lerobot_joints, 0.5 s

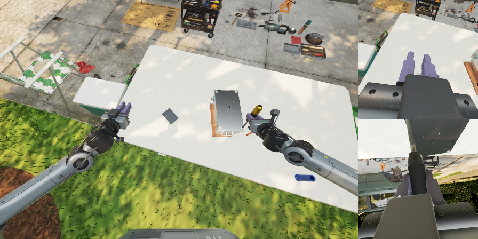R joints 24 79 -64 118 1 -41 -96, 491 -383 1097, 76 -4 -64, 3 100 -4, 30. L joints 2 63 -37 129 12 -42 54, 506 247 1187, 89 -16 -42, -18 -98 0, 18. Torso joints 650. Base. Head 0 69. Camera 216 0 1758, 36 0 -93, 0 -100 0
{"right_j1.pos": 24.3, "right_j2.pos": 78.9, "right_j3.pos": -64.3, "right_j4.pos": 118.5, "right_j5.pos": 0.6, "right_j6.pos": -40.9, "right_j7.pos": -96.0, "right_grip.pos": 32, "left_j1.pos": 2.4, "left_j2.pos": 62.8, "left_j3.pos": -37.4, "left_j4.pos": 129.2, "left_j5.pos": 11.8, "left_j6.pos": -42.4, "left_j7.pos": 54.2, "left_grip.pos": 19, "t1.pos": 650.4, "forward.pos": 0.0, "left.pos": 0.0, "turn_left.pos": 0.0, "pan.pos": 0.0, "tilt.pos": 68.8}

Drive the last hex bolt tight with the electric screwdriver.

{"right_j1.pos": 26.7, "right_j2.pos": 77.5, "right_j3.pos": -62.6, "right_j4.pos": 117.5, "right_j5.pos": -8.1, "right_j6.pos": -42.1, "right_j7.pos": -92.1, "right_grip.pos": 0, "left_j1.pos": 2.4, "left_j2.pos": 62.8, "left_j3.pos": -37.4, "left_j4.pos": 129.2, "left_j5.pos": 11.7, "left_j6.pos": -42.4, "left_j7.pos": 54.3, "left_grip.pos": 19, "t1.pos": 650.5, "forward.pos": 0.0, "left.pos": 0.0, "turn_left.pos": 0.0, "pan.pos": 0.0, "tilt.pos": 68.8}
